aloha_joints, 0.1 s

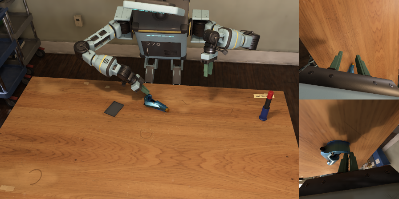R joints 110 46 -99 118 -83 44 -33, 417 -60 815, -7 63 -77, -99 -11 1, 6. L joints 124 64 -67 124 88 -101 118, 467 300 1033, 35 1 -94, 81 -50 30, 40. Torso joints 359. Base. Camera 1875 181 2157, -72 -11 -69, -13 99 -3
[2.161, 1.123, -1.168, 2.165, 1.540, -1.758, 2.060, 0.37, 1.926, 0.804, -1.729, 2.058, -1.456, 0.762, -0.574, 0.06, 0.359, 0.000, 0.000, 0.000]

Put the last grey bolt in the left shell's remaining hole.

[2.161, 1.123, -1.168, 2.165, 1.540, -1.758, 2.060, 0.37, 1.921, 0.804, -1.730, 2.056, -1.457, 0.758, -0.579, 0.00, 0.359, 0.000, 0.000, 0.000]
